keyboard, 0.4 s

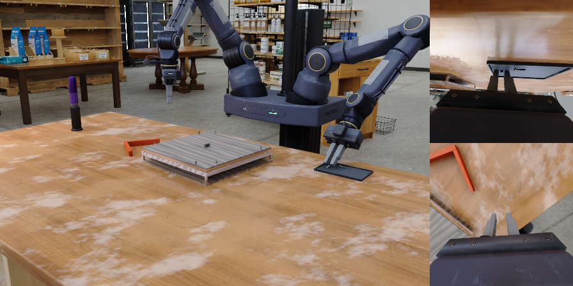R -179 284 1621, -2 100 -2, -18 2 98, 21. L 359 412 1237, -51 70 -50, 70 0 -71, 12. Base. Camera 431, 0 27 96, 100 0 0

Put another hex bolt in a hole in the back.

L> r4 x12
